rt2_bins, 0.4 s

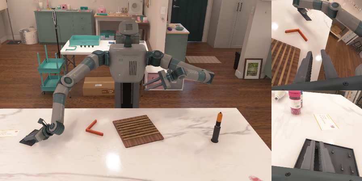R 691 -656 779, -25 -85 -47, -96 28 0, 10. L 448 121 1028, -1 -91 -42, -70 -29 65, 24. Base. Camera 1974 -41 1775, -89 5 -45, 5 100 3

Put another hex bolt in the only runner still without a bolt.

0 128 128 129 127 128 128 254 128 128 128 128 128 128 206 128 128 128
